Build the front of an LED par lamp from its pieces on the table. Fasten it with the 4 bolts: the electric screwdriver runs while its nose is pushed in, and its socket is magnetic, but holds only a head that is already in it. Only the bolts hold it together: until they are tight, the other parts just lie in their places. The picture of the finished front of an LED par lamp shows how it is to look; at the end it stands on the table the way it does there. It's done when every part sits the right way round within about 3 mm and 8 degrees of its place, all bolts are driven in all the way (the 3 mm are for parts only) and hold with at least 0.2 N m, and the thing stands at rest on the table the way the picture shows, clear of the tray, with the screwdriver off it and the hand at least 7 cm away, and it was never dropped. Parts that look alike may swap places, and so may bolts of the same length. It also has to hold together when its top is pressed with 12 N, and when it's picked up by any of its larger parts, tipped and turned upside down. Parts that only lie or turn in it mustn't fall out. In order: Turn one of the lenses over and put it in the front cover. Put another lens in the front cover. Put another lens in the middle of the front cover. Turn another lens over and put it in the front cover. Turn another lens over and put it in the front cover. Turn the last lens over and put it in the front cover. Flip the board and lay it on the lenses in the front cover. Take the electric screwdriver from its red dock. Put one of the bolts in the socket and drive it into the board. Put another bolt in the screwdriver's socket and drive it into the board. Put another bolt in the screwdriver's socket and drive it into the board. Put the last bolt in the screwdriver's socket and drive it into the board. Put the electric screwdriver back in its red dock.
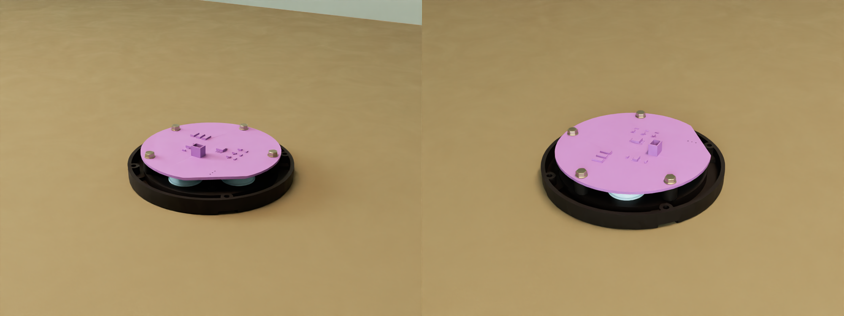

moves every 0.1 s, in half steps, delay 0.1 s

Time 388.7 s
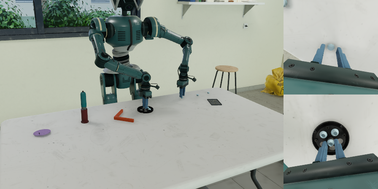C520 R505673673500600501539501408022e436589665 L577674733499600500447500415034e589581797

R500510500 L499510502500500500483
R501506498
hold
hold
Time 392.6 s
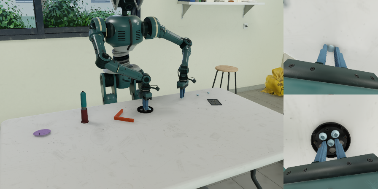C520 R505675673500600501540501408025e437590666 L577676734499600500447500415021e588583797

R500468500
R500468500
R500474500
R500484500
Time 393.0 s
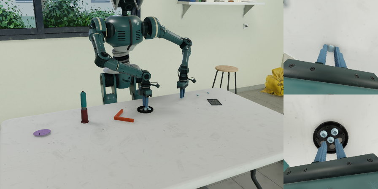C520 R505670673500600501540500408025e436588664 L577676734499600500447500415021e588583797

hold
hold
R500500500
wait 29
L500498500
L498492499
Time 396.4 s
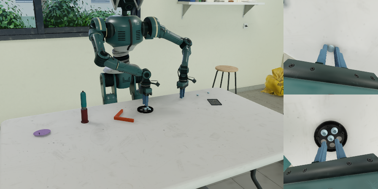C520 R505668673500600501540501408025e435587663 L577676734499600500447500415021e588583797

R500500500500500500504 L497484497499500502500
R502494501501502496500 L490472491495500509500
R503484503504504493500 L479462481493500516500
R508472507512506483500e465504493 L461452466487500527500
